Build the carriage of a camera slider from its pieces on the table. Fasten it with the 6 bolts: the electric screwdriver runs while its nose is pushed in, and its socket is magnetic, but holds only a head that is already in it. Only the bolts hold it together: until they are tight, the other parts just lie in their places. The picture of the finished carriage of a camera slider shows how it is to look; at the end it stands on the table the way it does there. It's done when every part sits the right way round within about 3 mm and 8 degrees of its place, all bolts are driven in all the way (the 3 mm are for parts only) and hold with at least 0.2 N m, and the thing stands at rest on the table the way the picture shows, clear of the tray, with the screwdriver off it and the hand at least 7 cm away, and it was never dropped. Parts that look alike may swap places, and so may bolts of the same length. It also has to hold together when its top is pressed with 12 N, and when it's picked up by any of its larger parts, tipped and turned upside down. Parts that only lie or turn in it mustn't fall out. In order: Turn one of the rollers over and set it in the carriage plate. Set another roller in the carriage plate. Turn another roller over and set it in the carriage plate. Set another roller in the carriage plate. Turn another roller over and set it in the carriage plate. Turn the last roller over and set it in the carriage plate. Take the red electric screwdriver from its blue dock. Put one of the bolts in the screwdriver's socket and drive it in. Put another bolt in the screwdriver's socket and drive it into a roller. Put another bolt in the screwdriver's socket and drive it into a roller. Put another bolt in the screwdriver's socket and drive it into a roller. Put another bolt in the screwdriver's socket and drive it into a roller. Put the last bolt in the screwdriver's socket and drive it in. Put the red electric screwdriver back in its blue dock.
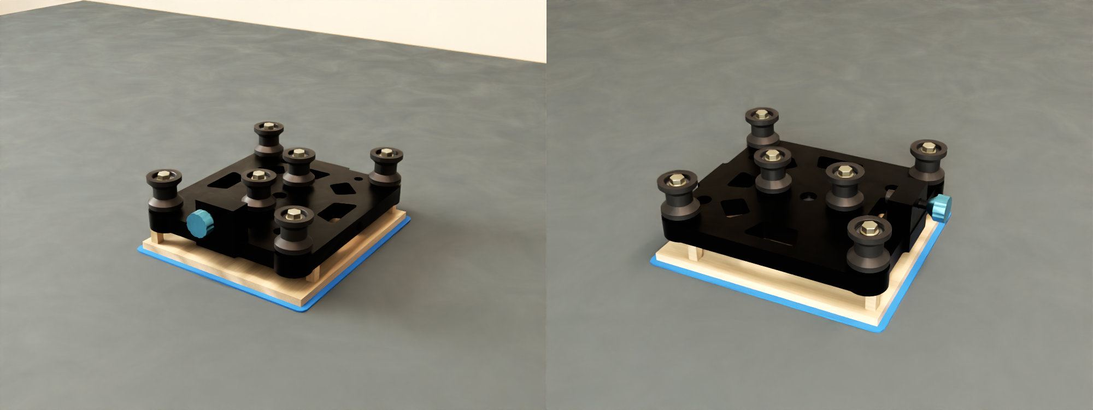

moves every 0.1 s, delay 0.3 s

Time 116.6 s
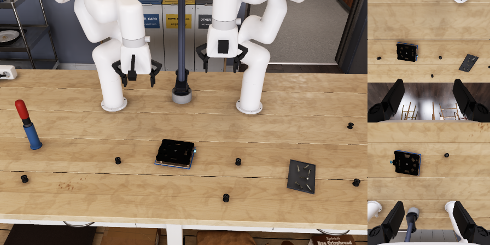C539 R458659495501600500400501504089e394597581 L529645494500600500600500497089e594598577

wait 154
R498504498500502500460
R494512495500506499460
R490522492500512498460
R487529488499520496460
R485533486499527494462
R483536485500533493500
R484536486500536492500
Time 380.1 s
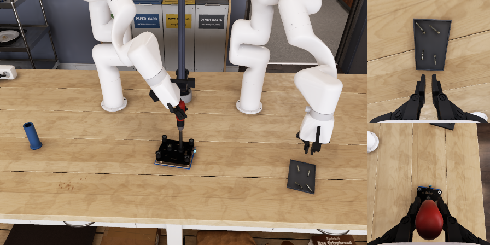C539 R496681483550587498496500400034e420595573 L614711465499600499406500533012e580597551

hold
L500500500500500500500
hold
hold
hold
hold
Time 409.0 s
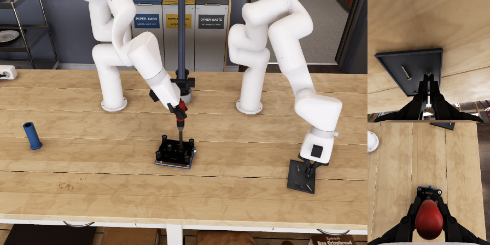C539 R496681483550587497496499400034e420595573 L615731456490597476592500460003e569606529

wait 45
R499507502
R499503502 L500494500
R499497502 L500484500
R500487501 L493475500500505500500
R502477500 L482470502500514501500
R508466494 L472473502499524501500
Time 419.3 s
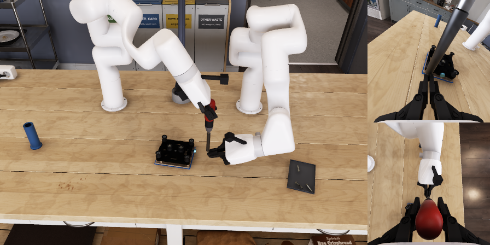C539 R521665462550586499496501400034e422602544 L523715463407534514504472596003e570610522

L500499497489500501500
L500499498493500501500
hold
hold
hold
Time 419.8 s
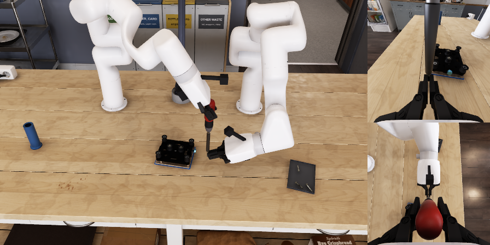C539 R521665462550586498496500400034e422602544 L523715462407535505504497600003e571609525

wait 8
R500501500500499500500 L500499499
R500500500500496500500 L500499499500503500500
R500499500500492500500 L500499499500507500500
R500499500500488500500 L500499498500512501500
R500500501500484499500 L500500498500515501500
R499500500500483499500 L500500499500515500500
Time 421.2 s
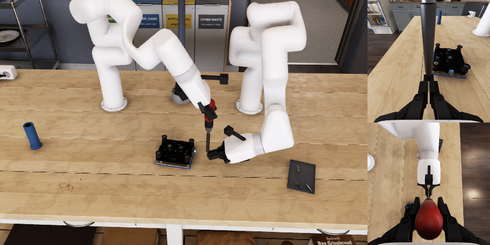C539 R521665462550587500500500400034e422603543 L523715462407536507508499600003e571610523

R500499500501483500500 L499500499500515500500
R500500500500483500500 L500500498500516500500
R500499501500483499500 L500501498500516500500
R500497501500482499500 L500501499500516500500
R500498500501482500500 L499501499501516500500
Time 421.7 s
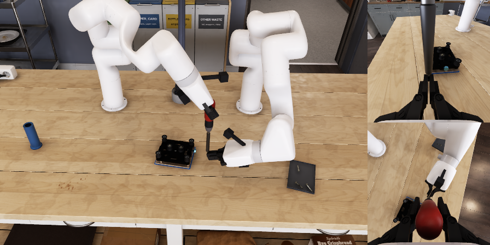C539 R520665463548587515529500404034e423607535 L522714461412535532534500594003e570617515

R500498500500483500500 L500501499501515500500
R500499500500484499500 L500501499500514500500
R499500499500491499500 L500501499500508500500
hold
hold
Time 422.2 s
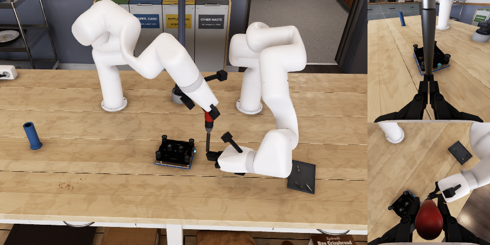C539 R520665463541587529559500419034e426615525 L522714460425535556560499580003e569627507

R500499500
hold
hold
hold
hold
hold
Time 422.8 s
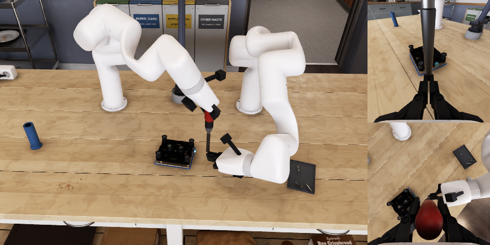C539 R520666463540586531562500422034e426616525 L522715460428535559563499578003e569628506

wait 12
R500500500
R500501500
L500500500500500500514
L499500500500501500508
hold
L500500500500500500500
hold
L501500500
hold
hold
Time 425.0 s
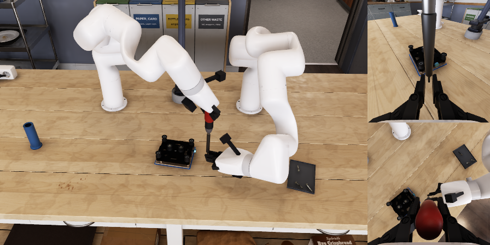C539 R520666463540586531562499422034e426615525 L522715460428535560564499577014e569628506

R497499500500503500500 L504501497
R492498502500510501500 L511502491
R487497503499520502500 L524502487502499496496e504510493
R484497504499530502500 L535502487504497490500
R480499504499537500500 L543502491507495483500
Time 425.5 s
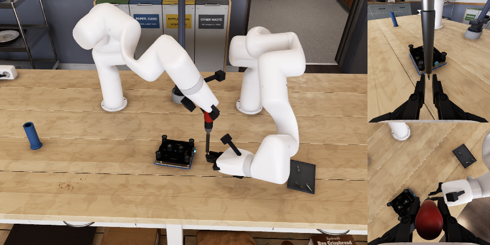C539 R519666463541587529557500418034e424613527 L524715458428535560563499577014e570629505

R475500504499540498500 L546503498511492475500
R469501506500532498500 L545502503512489469500
R463500508500516499500 L543501506512486466500
R459500509500504501500 L541502506511483466500e488482515
R460499511 L539501506510482465500
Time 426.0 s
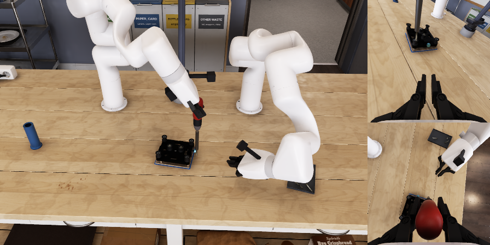C539 R507666466551586499499500400034e419598555 L547716455437551558547465582010e571627506

R462500512 L538501506509480465500
R462500512 L537501506507478465500
R464499510 L537501507505476466500
R469500509 L536501506503474467500
R474505507 L539501507501472467500e486486521
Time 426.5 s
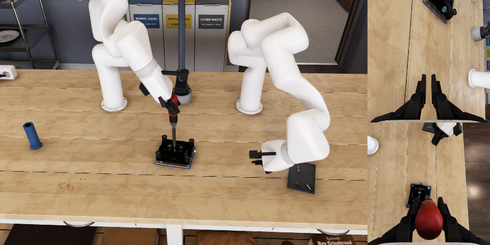C539 R486666472550586497495499400034e419595572 L569717459458576550483439577010e565618515

R482510504 L538501507499473469500
R491512503 L540502506497473471500
R497509501 L542503506495472473500
R499506500 L540505507494474476500e489495512
L536508506494480481500
